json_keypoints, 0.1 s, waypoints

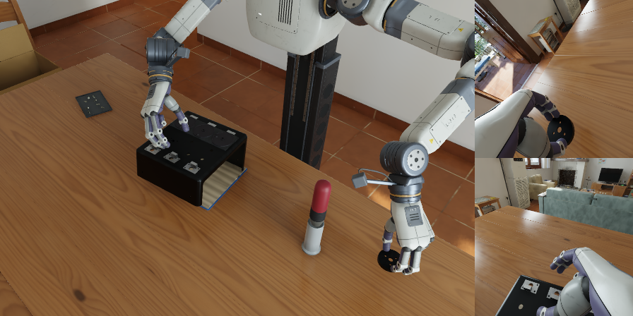R 580 39 964, -7 55 -83, 99 13 0, 66, tips 15 8 124, 24 87 125, 6 89 125, -10 40 66, -22 39 59. L 463 609 863, 1 -5 -100, -57 -82 4, 37, tips 15 -22 124, 24 -73 125, 6 -76 125, -10 -43 56, -22 -42 51. Base. Camera 1076 710 1611, -55 -50 -66, -67 74 0
{"right": {"points": [588.7, -27.5, 1064.2, 537.4, 32.9, 964.4, 622.3, 44.3, 964.5], "thumb": [15.0, 7.7, 124.4], "index": [23.8, 87.5, 125.5], "middle": [5.9, 89.3, 125.1], "ring": [-9.7, 39.9, 65.9], "little": [-21.5, 39.0, 59.3]}, "left": {"points": [462.1, 615.6, 983.0, 447.1, 585.6, 864.3, 479.5, 632.6, 862.1], "thumb": [15.3, -22.5, 123.8], "index": [23.7, -73.0, 124.8], "middle": [6.4, -76.0, 125.0], "ring": [-10.4, -43.2, 56.0], "little": [-21.7, -41.8, 50.8]}, "base": [0.0, 0.0, 0.000]}

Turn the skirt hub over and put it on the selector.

{"right": {"points": [587.8, -48.3, 1054.1, 533.2, 36.6, 976.1, 619.4, 45.7, 973.8], "thumb": [15.0, 6.1, 124.3], "index": [23.8, 87.9, 125.4], "middle": [6.0, 88.9, 125.0], "ring": [-9.7, 39.8, 65.9], "little": [-21.4, 39.0, 59.4]}, "left": {"points": [464.8, 606.3, 1004.2, 453.8, 581.4, 885.4, 477.6, 616.1, 883.4], "thumb": [15.2, -28.7, 122.8], "index": [23.6, -71.8, 124.6], "middle": [6.3, -71.6, 124.0], "ring": [-10.7, -42.6, 55.7], "little": [-20.9, -41.0, 51.3]}, "base": [-0.1, -0.8, 0.000]}
